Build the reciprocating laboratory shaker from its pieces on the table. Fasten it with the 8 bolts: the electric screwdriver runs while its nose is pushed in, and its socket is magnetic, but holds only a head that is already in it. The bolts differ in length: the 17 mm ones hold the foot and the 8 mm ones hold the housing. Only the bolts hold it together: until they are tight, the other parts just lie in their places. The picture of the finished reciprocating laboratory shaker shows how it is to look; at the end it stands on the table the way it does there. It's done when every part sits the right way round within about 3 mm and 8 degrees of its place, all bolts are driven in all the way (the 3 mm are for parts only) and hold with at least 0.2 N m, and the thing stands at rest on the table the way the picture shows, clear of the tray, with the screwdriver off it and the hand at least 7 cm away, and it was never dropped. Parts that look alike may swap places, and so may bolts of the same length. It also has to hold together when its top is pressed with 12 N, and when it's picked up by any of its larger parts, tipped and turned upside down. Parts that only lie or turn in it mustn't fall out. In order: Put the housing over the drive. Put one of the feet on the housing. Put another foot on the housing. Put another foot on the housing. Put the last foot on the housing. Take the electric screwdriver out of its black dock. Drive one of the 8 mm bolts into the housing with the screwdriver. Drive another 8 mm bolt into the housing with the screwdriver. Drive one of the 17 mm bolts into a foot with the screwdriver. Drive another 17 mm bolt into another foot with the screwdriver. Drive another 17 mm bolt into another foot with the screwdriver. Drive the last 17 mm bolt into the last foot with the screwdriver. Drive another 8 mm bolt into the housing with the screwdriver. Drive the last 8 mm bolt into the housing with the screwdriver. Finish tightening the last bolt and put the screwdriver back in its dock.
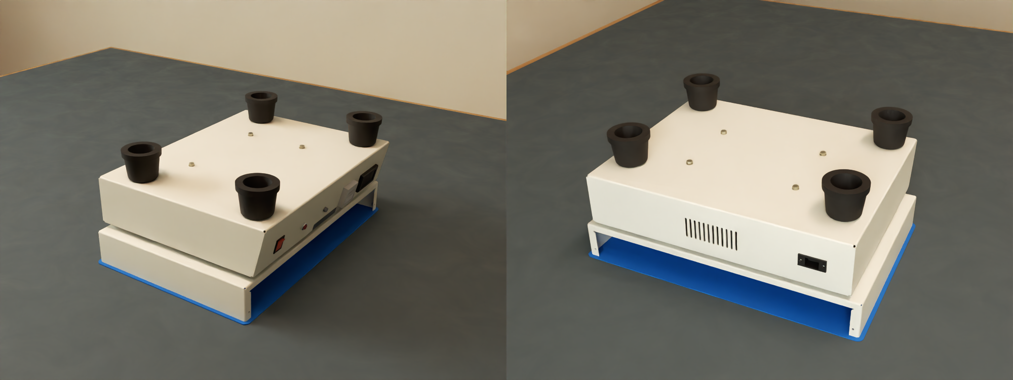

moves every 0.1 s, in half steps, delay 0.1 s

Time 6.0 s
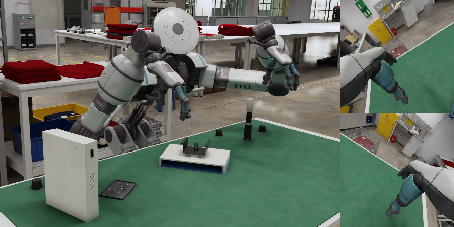C515 R506594599500600500568500426119t521487652i530630654m506630655e424629642 L625588705500600500432500573119t521514652i530370654m506370654e652605803

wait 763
R500496500 L500496500
R500488500e496486501 L500488500
R499476502e492474504 L499476502
R497464501e492462506 L499464502
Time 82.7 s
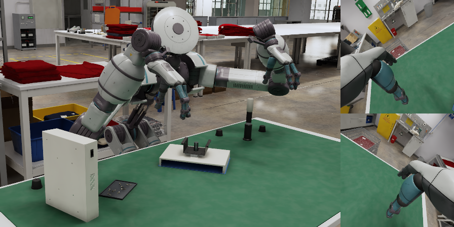C515 R506590599500600500568500426119t521487652i530630654m506630655e424626642 L625585705500600500432500573119t521514652i530370654m506370654e652603803

R497456501e494454506 L497456501
R499448502e494446504 L497450501
R500442500e494440504 L500442500
R500434500498500499500e496432505 L502434501498500499500
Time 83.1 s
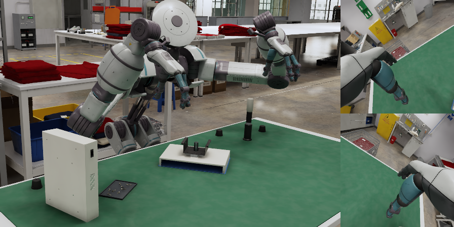C515 R506580600500600500568500426119t521487652i530630654m506630655e423615643 L625575706500600500432500573119t521514652i530370654m506370654e650592803

R500428500e496426507 L500428500e489440496
R499422502e497422509 L499422502e488434498
R499418502e498418512 L500420500e485428499
R500418500e499416516 L500418500e484424503
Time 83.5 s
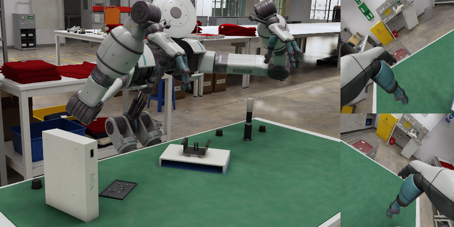C515 R506563600500600499568499426119t521487652i530630654m506630655e422599642 L625557706500600499432501573119t521514652i530370654m506370654e649579803

R500418500e499416521 L498418499e482424504
R500422500e498418525 L499420502e479428506
R498426499499500497500e499422529 L499426502e475434506
R500432500e497426533 L500434500e472442507
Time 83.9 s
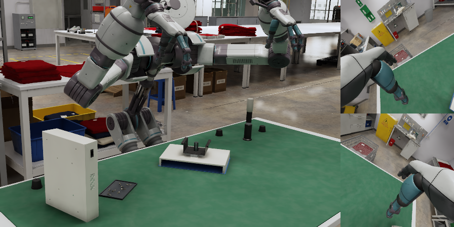C515 R505547600501600499568499426119t521487652i530630654m506630655e421583642 L625541706500600499432501574119t521514652i530370654m506370654e648564803

R500442500e500432536 L498442499e470448509
R500452500500500500500e502442539 L501452498e465458509
R500464500e503452541 L503464499e463470509
R503478499e506464540 L503478499e463484509
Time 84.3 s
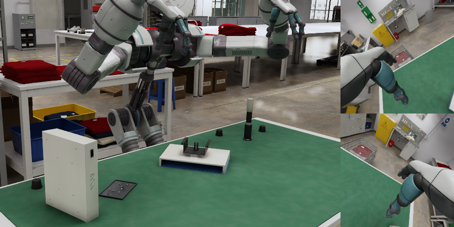C515 R505538600501600499568499426119t521487652i530630654m506630655e419571644 L625533706500600499432501573119t521514652i530370654m506370654e646554803

R503490497502500501500e508478539 L503490497e464496507
R503504497e509490535 L503502497502500501500e466506506
Re507496530 L501508496e471508505
Re507498523 Le477504505
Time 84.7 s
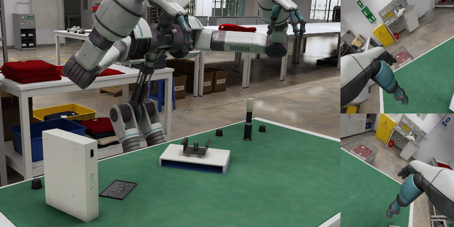C515 R506538599500600500568500426119t521487652i530630654m506630655e420569647 L626532705500600500432500574119t521514652i530370654m506370654e643554803

R500500500
hold
hold
hold
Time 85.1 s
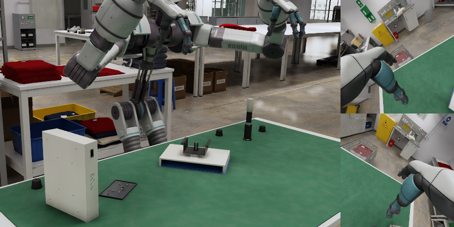C515 R506538600500600500568500426119t521487652i530630654m506630655e420569648 L625533705500600500432500574119t521514652i530370654m506370654e642555803

hold
hold
B499498501
B498496501
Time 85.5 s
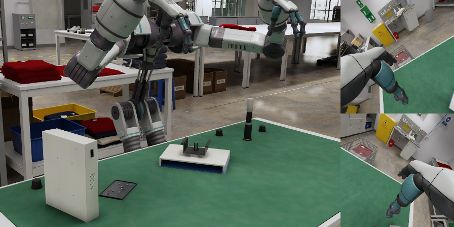C515 R506538599500600500568500427119t521487652i530630654m506630655e420569648 L625533706500600500432500573119t521514652i530370654m506370654e641554803

B497494502
B496492503
B495490504
B493488504
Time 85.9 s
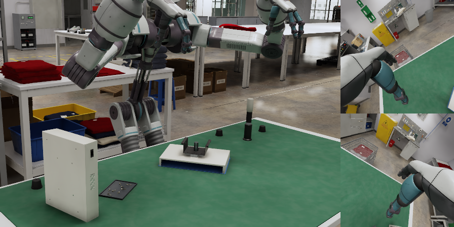C515 R504538598500600500568500427119t521487652i530630654m506630655e418569647 L622533706500600500432500573119t521514652i530370654m506370654e638554803

B492486505
B492484506
B491483506
B490481506
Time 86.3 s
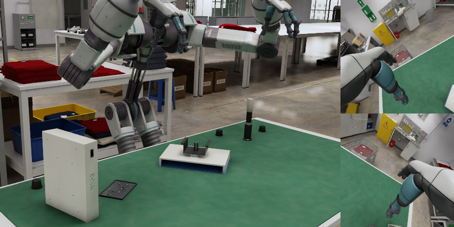C515 R501538597500600500569500428119t521487652i530630654m506630655e414569644 L618532706500600500431500572119t521514652i530370654m506370654e631554804

B489479507
B488476509
B487475509
B486473510
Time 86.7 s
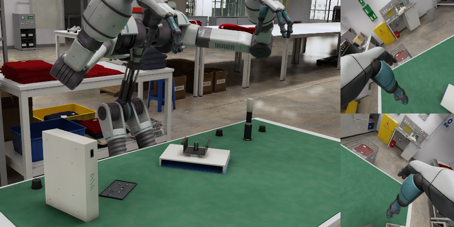C515 R494538595500600500571500430119t521487652i530630654m506630655e407569640 L609532707500600500429500570119t521514652i530370654m506370654e621554805

B485472510
B484470511
B484469511
B483467511
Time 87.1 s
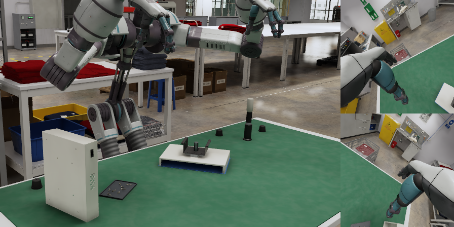C515 R488538592500600500573500432119t521487652i530630654m506630655e399569634 L598532707500600500427500568119t521514652i530370654m506370654e608554806

B483466512
B482465512
B481464513
B480462513
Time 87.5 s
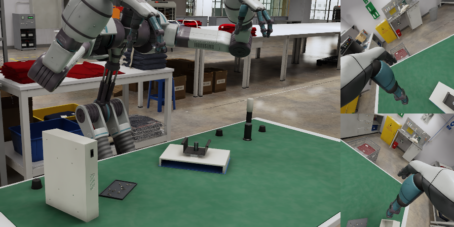C515 R481538588500600500575500434119t521487652i530630654m506630655e390569627 L588532707500600500425500566119t521514652i530370654m506370654e593554806

B480461514
B480460514
B479460514
B479459515
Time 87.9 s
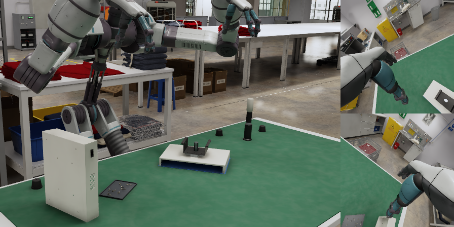C515 R471538583500600500578500438119t521487652i530630654m506630655e380569619 L572532706500600500422500562119t521514652i530370654m506370654e575554805

B479458515
B478457515
B478457515
B478457515
